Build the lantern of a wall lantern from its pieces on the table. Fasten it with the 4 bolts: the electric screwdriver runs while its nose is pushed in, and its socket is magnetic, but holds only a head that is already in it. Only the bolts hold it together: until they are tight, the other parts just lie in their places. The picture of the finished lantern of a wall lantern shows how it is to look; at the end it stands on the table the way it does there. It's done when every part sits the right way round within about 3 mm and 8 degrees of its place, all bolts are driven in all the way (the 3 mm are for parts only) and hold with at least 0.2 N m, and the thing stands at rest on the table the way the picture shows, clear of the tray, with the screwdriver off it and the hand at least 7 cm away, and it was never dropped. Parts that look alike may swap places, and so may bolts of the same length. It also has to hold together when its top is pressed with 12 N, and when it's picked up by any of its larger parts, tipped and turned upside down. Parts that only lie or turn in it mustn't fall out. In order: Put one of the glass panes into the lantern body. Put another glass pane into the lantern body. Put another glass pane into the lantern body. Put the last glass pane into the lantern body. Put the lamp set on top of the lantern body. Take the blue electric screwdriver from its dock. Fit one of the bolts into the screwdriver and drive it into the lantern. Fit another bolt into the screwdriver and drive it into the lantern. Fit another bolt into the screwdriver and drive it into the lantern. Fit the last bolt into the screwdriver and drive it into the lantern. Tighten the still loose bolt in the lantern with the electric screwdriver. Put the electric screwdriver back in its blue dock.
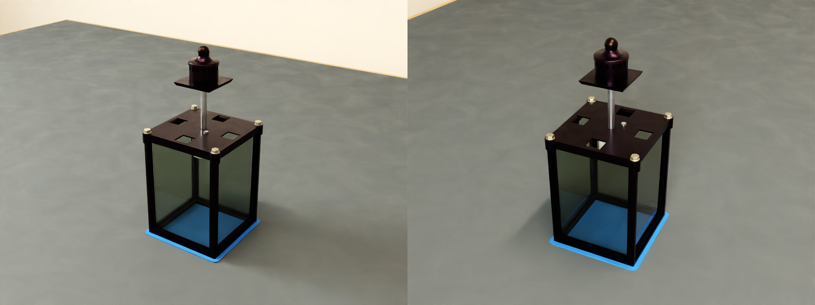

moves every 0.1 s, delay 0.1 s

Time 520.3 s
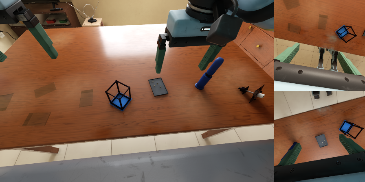C555 R530549304500600500401500490110e598528300 L436539302500600500599500510110e378519264 E495555

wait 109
R500495500 L500494500
R500486500e500486498 L500486499e501486498
R500478499501500500500e501477496 L500478499501500500500e500477496
R500476499e501475495 L500476500e501475496
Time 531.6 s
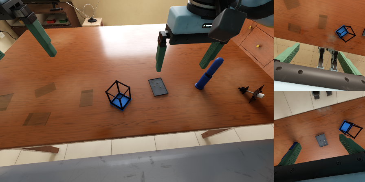C555 R530547304500600500401500490110e598527300 L436537302500600500599500510110e379518264 E495556

R500481500e500480496 L500481500e501480498
R500489501499500500500 L500489501499500500500
R500498501 L500498501
hold
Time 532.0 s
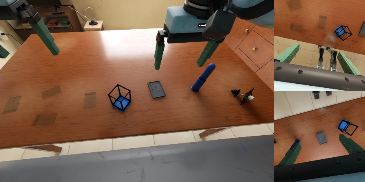C555 R529548307500600501401500490110e598528301 L435538305500600500599500510110e379519266 E495555

hold
hold
hold
hold
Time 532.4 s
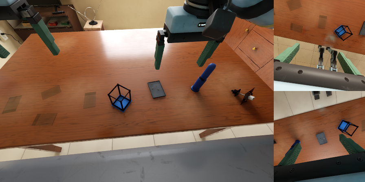C555 R529548307500600500401500490110e598528301 L435538305500600500599500510110e379519266 E495555

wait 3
B500501500
B502507501
B504515501
L497501501 B506523502
B507528502
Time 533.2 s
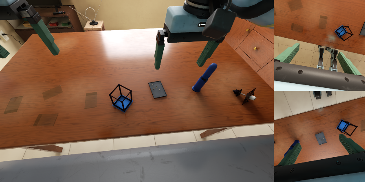C555 R529548307500600500401500490110e597528301 L435538305500600500599500511110e378519266 E495555

B507529502
B506526502
B505520502
B503511501
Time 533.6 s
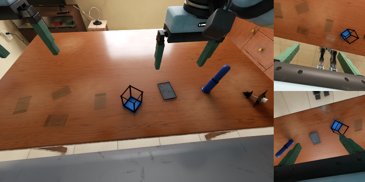C555 R529548307500600500401500490110e597528301 L435539305500600500599500510110e378519266 E495555

hold
hold
hold
hold
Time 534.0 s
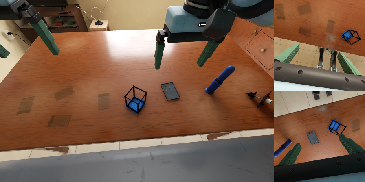C555 R529548307500600500401500490110e598528301 L435538305500600500599500510110e379519266 E495555

hold
hold
hold
hold
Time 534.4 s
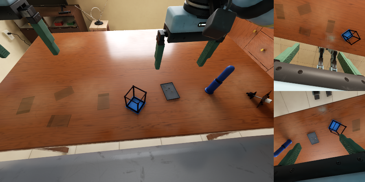C555 R529548307500600500401500490110e598528301 L435539305500600500599500510110e379519266 E495555

hold
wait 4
E504503
E514512
E523520
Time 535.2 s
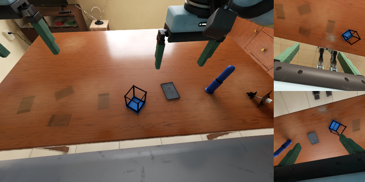C555 R530548307500600500401500490110e598528301 L436538306500600500599500510110e379519266 E495556

E521519
hold
hold
hold
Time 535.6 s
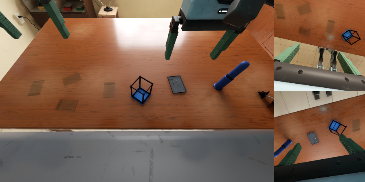C559 R536547306500600500400500498110e604527294 L442537312500600500600500502110e383517278 E500560

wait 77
R499500501
R498501502501499501500
R497501504502498502500
R496502507504497503500e503499498
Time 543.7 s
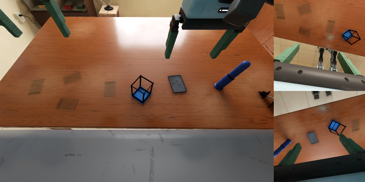C559 R536547306500600501400500498110e604527294 L442537313500600500600500501110e383517279 E500560

R495502510505496504500
R493502512506495505500e505499497
R492502514507494506500
R491501517509492506500e506499497
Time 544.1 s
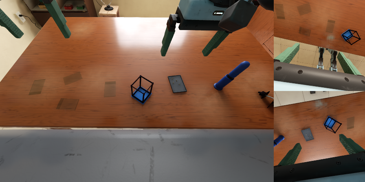C559 R533549311493599508401493491110e605527293 L442538313500600500600500501110e383518279 E500560

R490501520511491506500e506498496
R490499522513490506500e506498496
R490496525515488506500e508498495
R490498527516487505500e508502495
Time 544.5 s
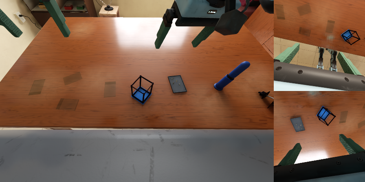C559 R528548320481596523404487475110e607525291 L442537313500600500600500501110e383517279 E500560

R490491529519486505500e508498494 Le500497499
R490492530521484504500e510499494
R492491530523483502500 Le501504501
R493482531527483500500e510500493
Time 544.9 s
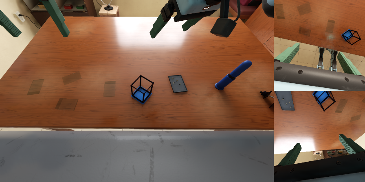C559 R524545330469586540412490454110e611525289 L442536312500600500600500501110e383517278 E500560

R493478530529482499500e511497491
R494480528531481496500e511499491 Le499501501
R494477526533480493500
R495476523535480491500e511502491
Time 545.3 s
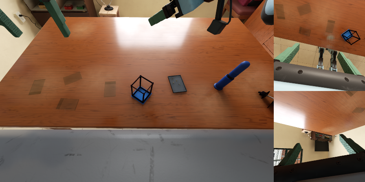C559 R521537344457565563428517433110e615526287 L442537313500600500600500501110e383517279 E500560

R495472518537480489500
R495468511540480487500e512499490
R494469505541481484500 Le500501500
R493467499543481483500
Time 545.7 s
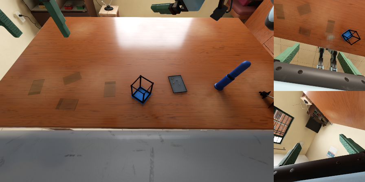C559 R519523352441530575460570441110e619524282 L442536312500600500600500501110e383516278 E500560

R491464491545481482500
R490474484545482481500
R488472477546483481500
R486475470547483481500
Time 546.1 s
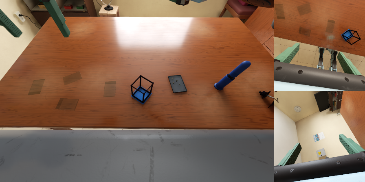C559 R515511348427503568490599486110e624525279 L442537313500600500600500501110e383517279 E500560

R485480463547482481500
R485486458547482482500
R486493455546481482500
R488501453545481482500
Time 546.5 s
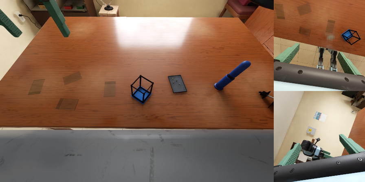C559 R508502330408485537512577562110e626524276 L442537313500600500600500501110e383517279 E500560

R491509453545481482500
R495517454543480482500
R500524458541479482500
R504530463540479481500
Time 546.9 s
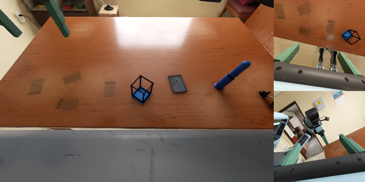C559 R505506310400498501501519598110e627521274 L442537313500600500600500501110e383517279 E500560

R509535469538480481500
R515538475536480481500
R520539481533480480500
R524539487530480479500
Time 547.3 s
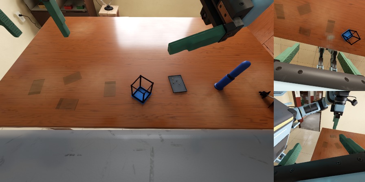C559 R510522298407532480469467589110e628519273 L442537313500600500600500501110e383517279 E500560

R528538493528480479500
R531535498526481480500
R533532502523482480500
R535528504520483479500
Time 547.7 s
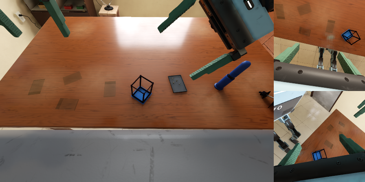C559 R521536295426562476439450561110e628517272 L442537313500600500600500501110e383517279 E500560

R536524507518485480500
R536519509516486481500
R535515510514487481500
R533511510512489482500
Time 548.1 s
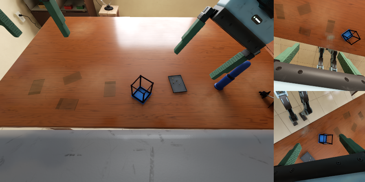C559 R539548299456588484412461527110e629516270 L442537313500600500600500501110e383517279 E500560

R531509509510490483500
R530506509508491484500
R527503508507493486500
R523501507505494488500
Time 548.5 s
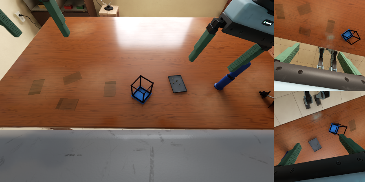C559 R552551303480598493402481509110e629514270 L442537313500600500600500501110e383517279 E500560

R520500506504495489500
R517500505504496491500
R514499504503497493500
R510499503502498495500
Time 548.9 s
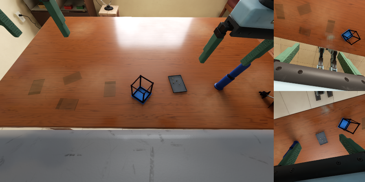C559 R561551305495600499400495501110e629513269 L442537313500600500600500501110e383517279 E500560

R506499502501498496500
R503500501
hold
hold
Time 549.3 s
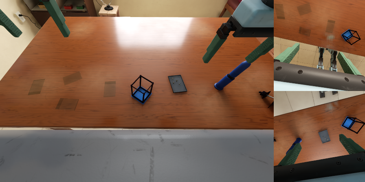C559 R563551306500600500400500498110e629513269 L442537313500600500600500501110e383517279 E500560

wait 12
L498502500500501500500
L492508502500504500500e493499493
L485515504500508500500e486499486
L477523505500511500500e481501481
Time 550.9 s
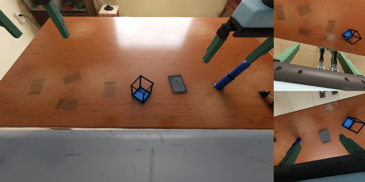C559 R563551306500600500400500499110e629513269 L441538313500600500600500499110e381517277 E500560

L471529506500514500500e479503477
L467533507500517500500
L466535507500518500500e481518480
L466532507501518500500
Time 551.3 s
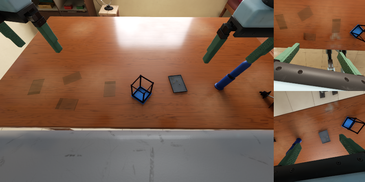C559 R563550306500600499400500499110e629513269 L429550315500600499598500478110e373519268 E500560

L466535507500518500500
L465536508500518500500
L464536507500518500500
L465535506500518501500e490511482
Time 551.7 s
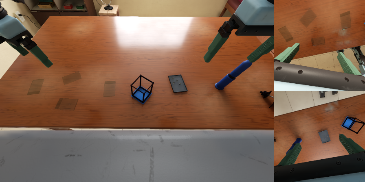C559 R563550306500600500400500499110e629512269 L414564318501600500588499453110e366526260 E500560

Re500497500 L466535506500518501500
L466535507501518500500
L465538507500518500500
L464533509501518500500
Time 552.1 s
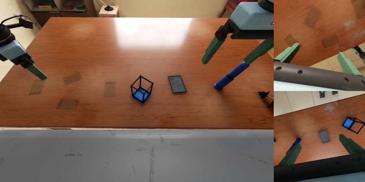C559 R563552306500600500400500499110e629514270 L399582321500600499572499431110e362534254 E500560

L464536509500518500500
L464536509500518500500
L465537508501519500500
L466536508501519501500
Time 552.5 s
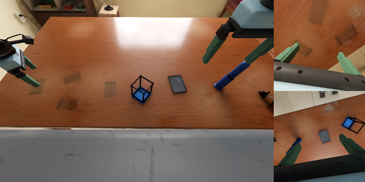C559 R563551306500600500400500499110e629513269 L383597325501600499551499414110e361538251 E500560

L467534508500517501500
L471531507500516500500
L475526505501514500500e503504505
L481519504501510500500
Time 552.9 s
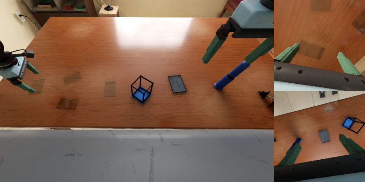C559 R563551306500600500400500499110e629513269 L369612328501600499527499404110e362542253 E500560

L488511503501506500500
L495506501500503501500
hold
L500500500500500500500
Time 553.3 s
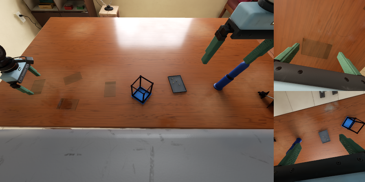C559 R563552307500600500400500499110e629514270 L363619329500600500516500401110e363544254 E500560

hold
L500500500
hold
hold
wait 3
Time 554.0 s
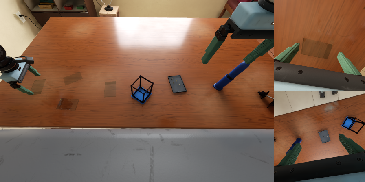C559 R563552307500600500400500499110e629514270 L363618329500600500516500401110e363544255 E500560

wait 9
L500503501
L501507502
L501512503500501500500
L501515504
L500514504
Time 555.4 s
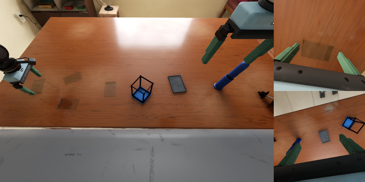C559 R563552307500600500400500499110e629514270 L363621330500600500515500401110e364545256 E500560

L501511502
L500508501
L500507500
L500505500
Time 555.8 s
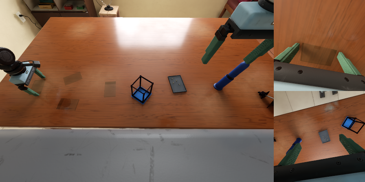C559 R563552307500600500400500499110e629514270 L364626331500600500515500401110e366547258 E500560

hold
hold
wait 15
L500503500500501500475
hold
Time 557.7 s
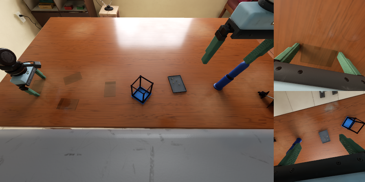C559 R563552307500600500400500499110e629514270 L364627331500600500515500401110e366548258 E500560

L500503500500500500500
hold
hold
hold
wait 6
